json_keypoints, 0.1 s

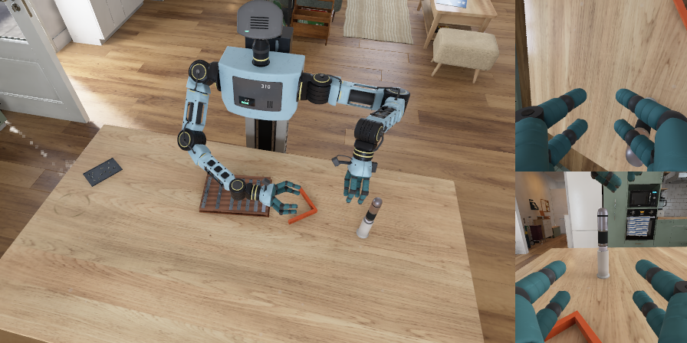R 433 218 144, -1 100 0, 100 1 -1, 69, tips 18 -43 131, 19 43 131, -19 43 131, -19 -43 131. L 479 404 286, 47 0 -89, -88 -14 -46, 28, tips 19 22 131, 19 -22 131, -19 -22 131, -19 22 131. Base. Camera 1152 244 1166, -62 -15 -77, -22 97 -1
{"right": {"points": [434.4, 98.3, 144.2, 387.9, 217.7, 144.6, 477.3, 219.0, 144.2], "thumb": [18.4, -43.0, 131.0], "index": [18.6, 42.7, 131.4], "middle": [-18.6, 42.8, 130.8], "ring": [-18.6, -42.6, 131.4]}, "left": {"points": [422.9, 403.6, 391.8, 457.5, 400.8, 274.4, 500.0, 407.4, 296.8], "thumb": [18.7, 22.2, 131.2], "index": [18.6, -22.4, 131.3], "middle": [-18.6, -22.5, 130.9], "ring": [-18.6, 22.2, 130.9]}, "base": [0.0, 0.0, 0.000]}

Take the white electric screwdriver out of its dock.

{"right": {"points": [434.3, 98.2, 144.3, 387.8, 217.6, 144.5, 477.4, 218.9, 144.3], "thumb": [18.4, -43.1, 131.0], "index": [18.6, 43.0, 131.4], "middle": [-18.6, 43.2, 130.8], "ring": [-18.6, -42.9, 131.4]}, "left": {"points": [423.0, 403.5, 392.0, 457.5, 400.7, 274.5, 500.0, 407.4, 296.8], "thumb": [18.7, 22.4, 131.2], "index": [18.6, -22.7, 131.4], "middle": [-18.6, -22.0, 131.3], "ring": [-18.6, 21.8, 131.5]}, "base": [0.1, 0.0, 0.000]}
